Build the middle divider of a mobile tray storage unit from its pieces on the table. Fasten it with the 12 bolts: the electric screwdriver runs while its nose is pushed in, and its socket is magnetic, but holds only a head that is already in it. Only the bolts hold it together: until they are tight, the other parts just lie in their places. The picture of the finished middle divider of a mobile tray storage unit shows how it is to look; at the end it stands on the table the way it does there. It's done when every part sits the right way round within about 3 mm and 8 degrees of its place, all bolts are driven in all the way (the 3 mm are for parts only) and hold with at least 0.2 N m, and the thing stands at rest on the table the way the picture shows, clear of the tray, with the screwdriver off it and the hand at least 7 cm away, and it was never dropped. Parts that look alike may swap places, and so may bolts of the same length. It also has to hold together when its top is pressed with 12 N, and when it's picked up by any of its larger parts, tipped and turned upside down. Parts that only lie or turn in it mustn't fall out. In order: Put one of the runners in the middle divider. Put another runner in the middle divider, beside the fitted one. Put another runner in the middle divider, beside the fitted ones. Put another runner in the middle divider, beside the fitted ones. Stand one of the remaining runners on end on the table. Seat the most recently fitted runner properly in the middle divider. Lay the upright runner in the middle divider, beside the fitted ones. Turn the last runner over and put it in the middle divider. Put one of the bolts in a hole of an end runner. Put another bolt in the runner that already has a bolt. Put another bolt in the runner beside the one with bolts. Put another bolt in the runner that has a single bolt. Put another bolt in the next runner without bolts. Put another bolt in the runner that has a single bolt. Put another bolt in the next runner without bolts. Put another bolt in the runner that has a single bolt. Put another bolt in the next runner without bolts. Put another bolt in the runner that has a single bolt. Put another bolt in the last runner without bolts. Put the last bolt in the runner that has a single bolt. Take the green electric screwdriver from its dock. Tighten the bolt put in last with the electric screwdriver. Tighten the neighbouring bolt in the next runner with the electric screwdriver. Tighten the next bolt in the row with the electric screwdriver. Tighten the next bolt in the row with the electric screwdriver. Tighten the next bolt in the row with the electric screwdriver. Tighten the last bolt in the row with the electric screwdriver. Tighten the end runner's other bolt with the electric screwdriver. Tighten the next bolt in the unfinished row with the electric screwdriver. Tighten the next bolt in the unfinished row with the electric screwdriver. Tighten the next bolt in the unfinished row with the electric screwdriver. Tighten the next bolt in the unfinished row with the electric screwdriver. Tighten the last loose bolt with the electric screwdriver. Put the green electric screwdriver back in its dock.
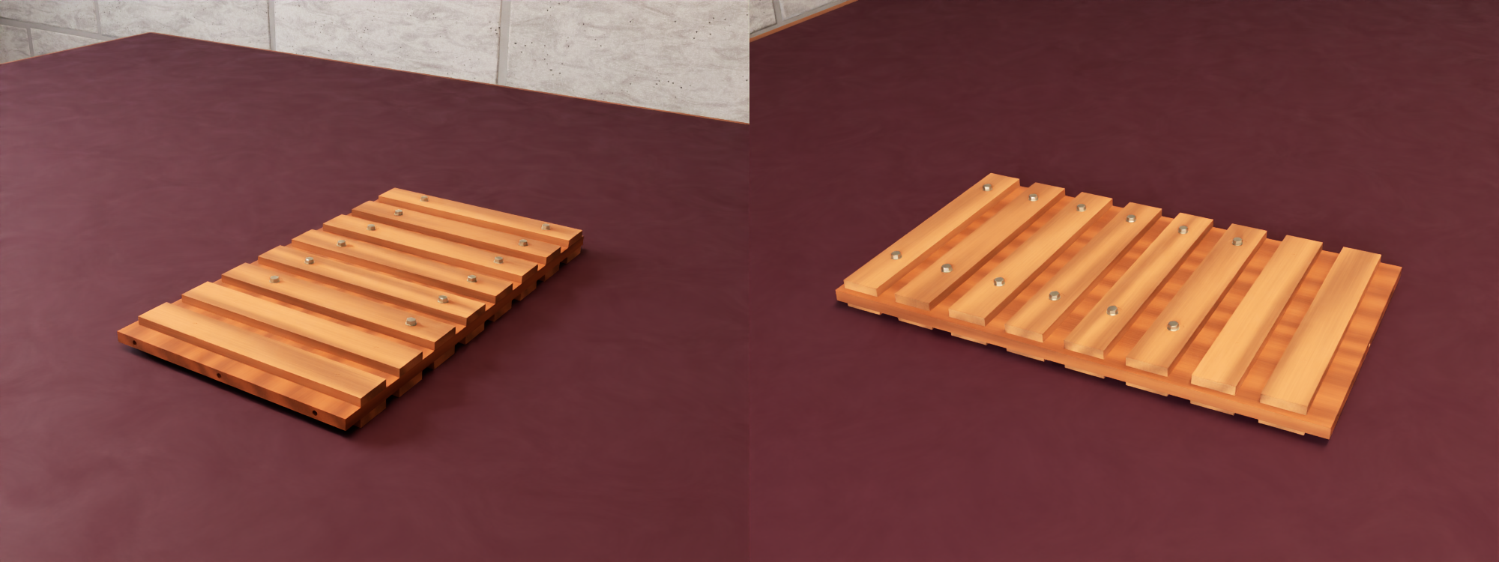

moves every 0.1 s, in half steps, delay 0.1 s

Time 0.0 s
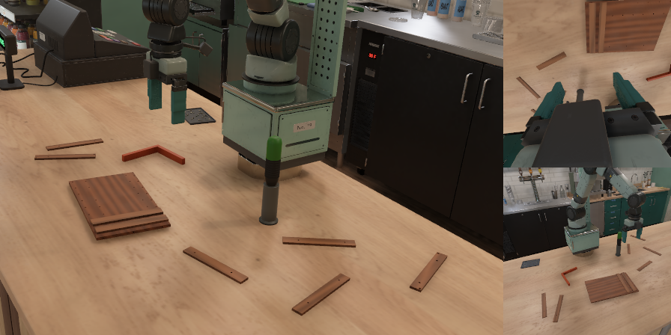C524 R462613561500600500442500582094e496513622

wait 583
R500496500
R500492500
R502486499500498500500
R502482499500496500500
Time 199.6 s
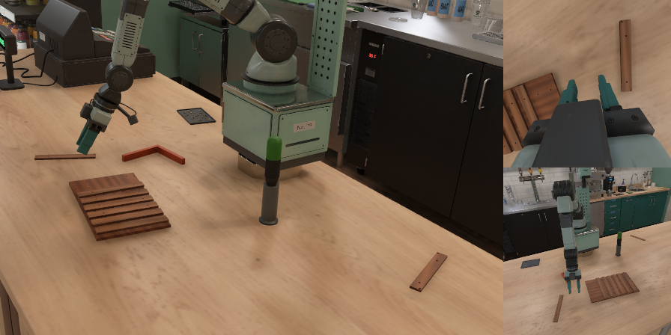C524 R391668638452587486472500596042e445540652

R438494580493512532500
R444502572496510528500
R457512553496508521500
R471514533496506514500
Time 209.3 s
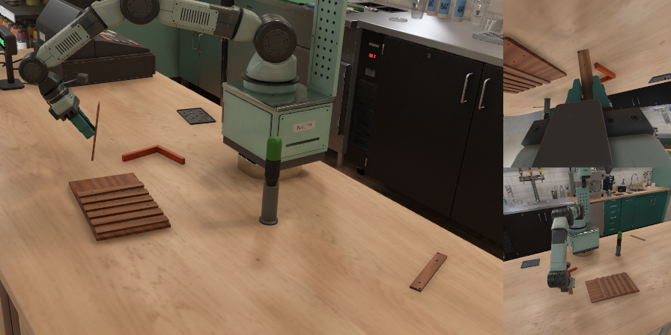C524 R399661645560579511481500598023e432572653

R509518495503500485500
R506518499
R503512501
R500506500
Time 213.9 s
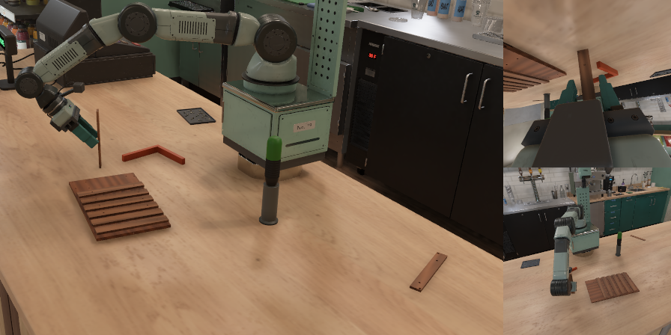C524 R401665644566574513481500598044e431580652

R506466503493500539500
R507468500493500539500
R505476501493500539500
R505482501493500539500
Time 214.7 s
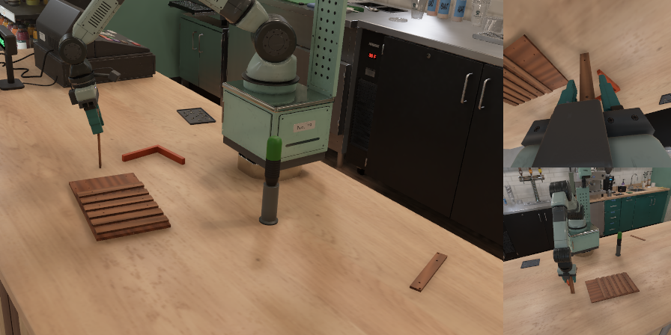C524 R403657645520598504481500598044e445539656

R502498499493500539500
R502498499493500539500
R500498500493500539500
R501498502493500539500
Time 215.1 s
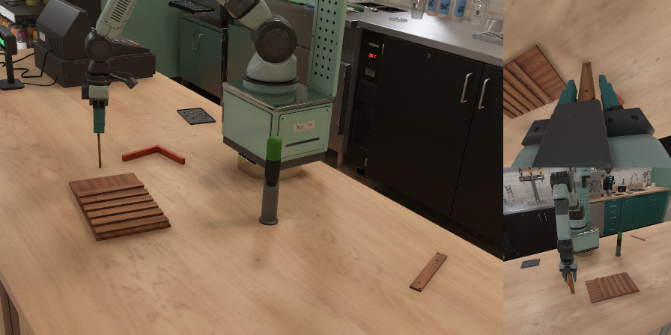C524 R404656644492600499481500598044e452530656

R501500502493500539500
R503500501493500539500
R505504501493500539500
R505506501493500539500
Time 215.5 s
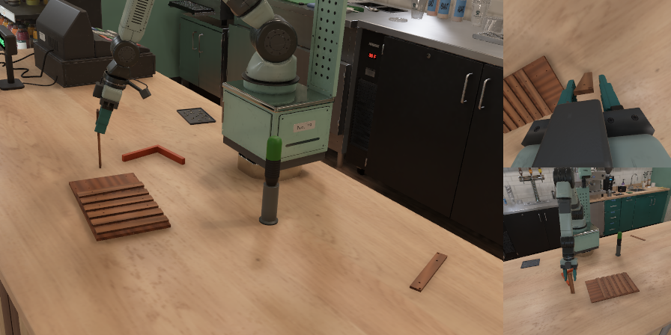C524 R404656645465594494482500598044e456526653

R507510500493500539500
R508510502493500539500
R510512501491500540500
R509512504491500540500
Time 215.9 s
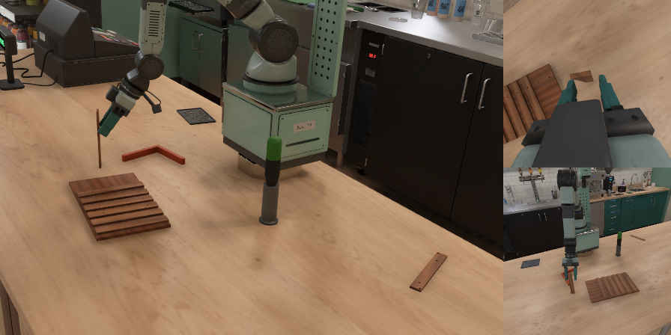C524 R406658645442580489481500598044e454530648

R508510502493500539500
R510510501494500541500
R512510500494500541500
R513510502492500542500
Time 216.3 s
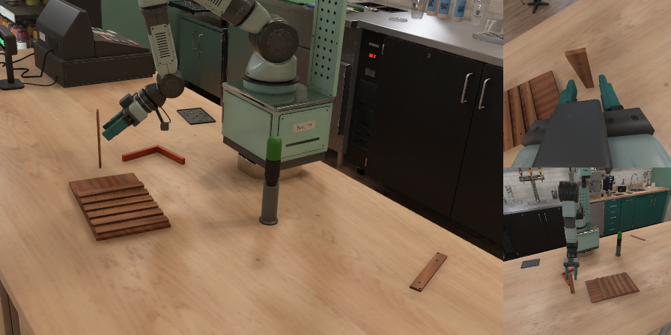C524 R408660646422561485482500598044e444544645

R510508501492500535500
R510506501495500526500
R504502500497500515500
hold
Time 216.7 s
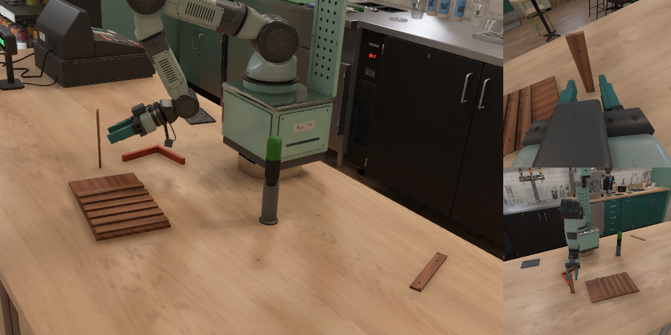C524 R410662646410540483482500598044e437562643

hold
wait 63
R502500499500500500503
R503500494
R505500485499500498495
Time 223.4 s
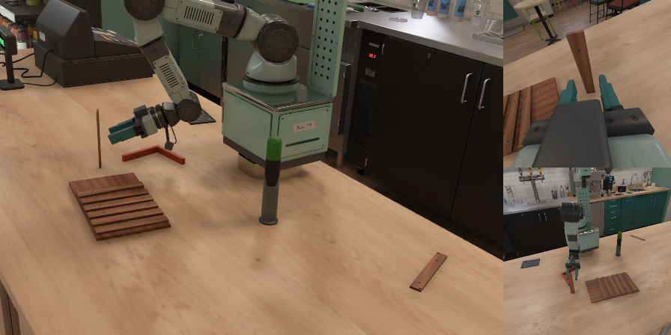C524 R411662646409538483482500598044e436564643

R511500471500500493500
R517500458504500486489
R519502441504498479500
R519504433506498471500
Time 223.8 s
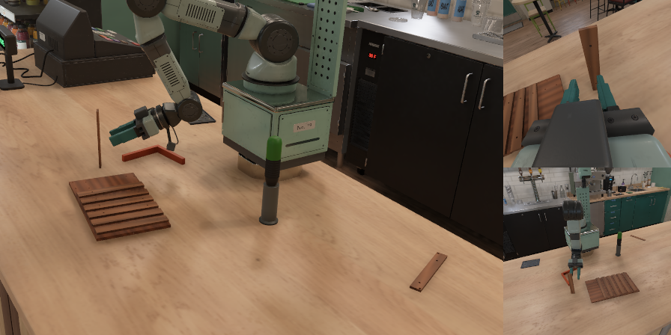C524 R413662640411542483482500598036e438561640

R516506433508496465500
R514506436508494463496
R509508448507492461500
R509510456509492460500
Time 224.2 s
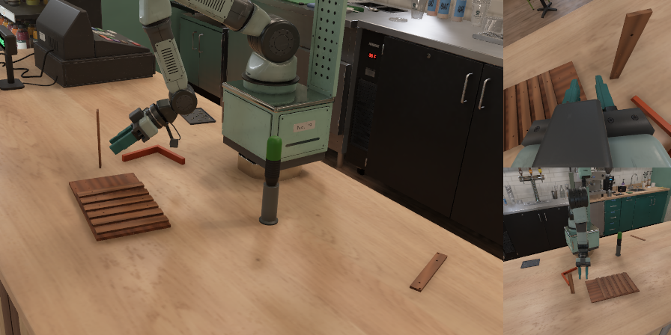C524 R416663627423561484479500598032e446547634

R507512461510490462500
R507512461510490462500
R507512464510490462500
R508514463510490462503
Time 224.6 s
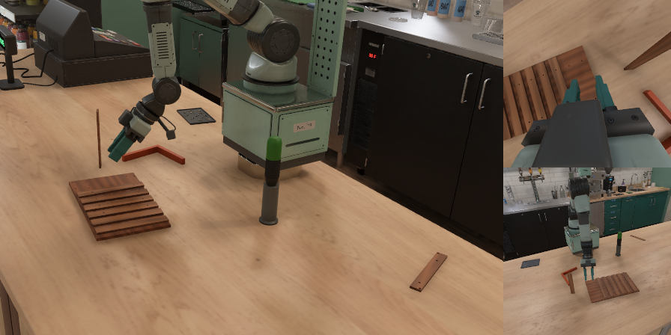C524 R418665618443581484473500596032e453537634

R509518464513490462500
R510518466513490462495
R512518465513490462500
R510518466514490464500
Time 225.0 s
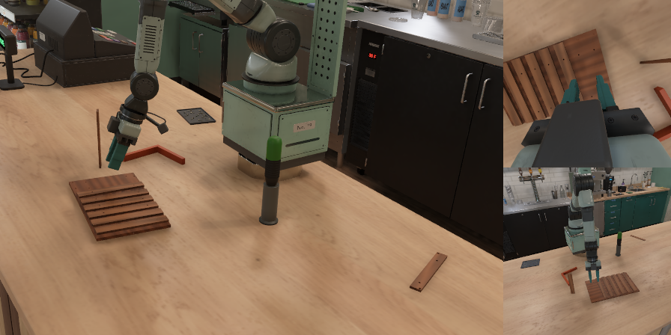C524 R419669611468594488466500594035e457535629

R510522466515492466500
R509522467514492469500
R508522477511494475500
R504522484508494482500
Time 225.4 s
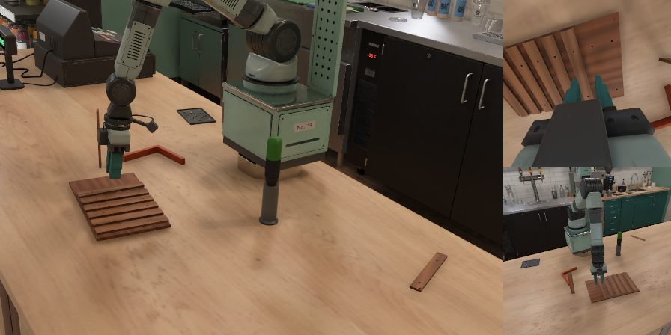C524 R421673604491600496460500592030e459541619

R502518492
R501514495
R502508499500500500500
hold
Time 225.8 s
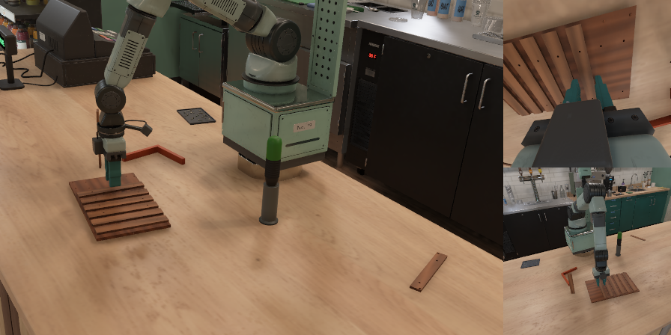C524 R422676601500600500458500591030e458546615

hold
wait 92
R500504500500498500500
R500508500500496500500
R500510500500494500500
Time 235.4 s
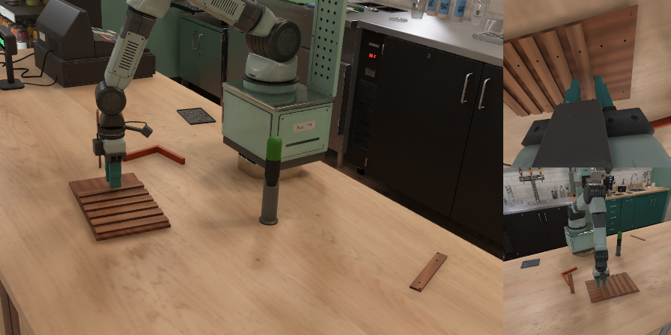C524 R422677601500600500457500590030e458546615

R498510501
R498512501500496500500
R500512500500496500500
R500512500
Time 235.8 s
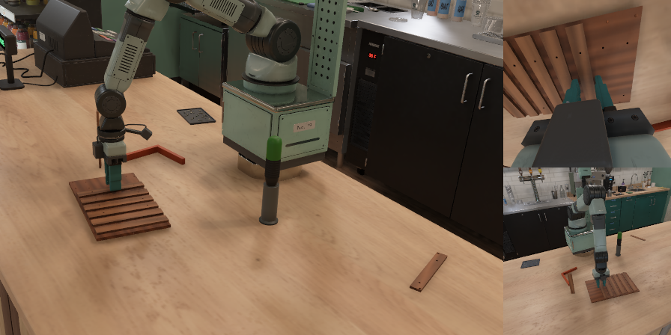C524 R422679602500600500454500589030e457548615

R500508500
hold
R500502500
hold
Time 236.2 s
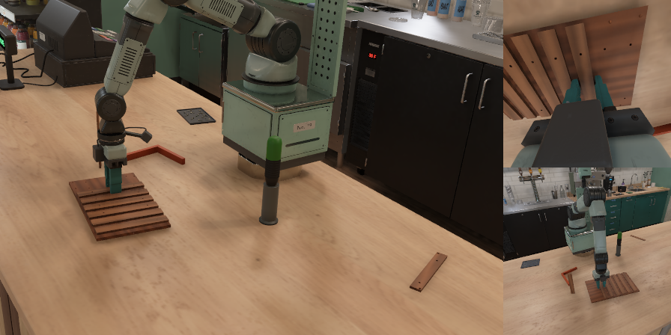C524 R422681601500600500453500588030e456549615

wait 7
R500500500500500500480
hold
hold
hold
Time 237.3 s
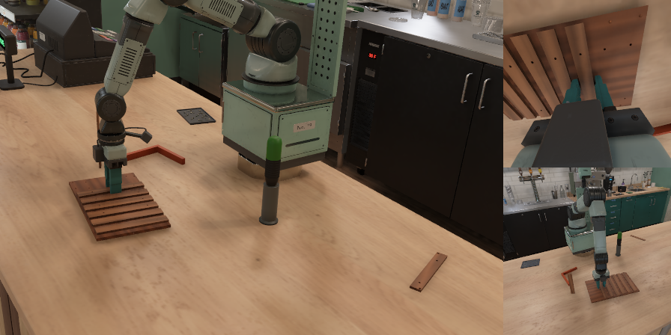C524 R422681601500600500453500588028e456549615

hold
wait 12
R500496500
R500494500
R500492500
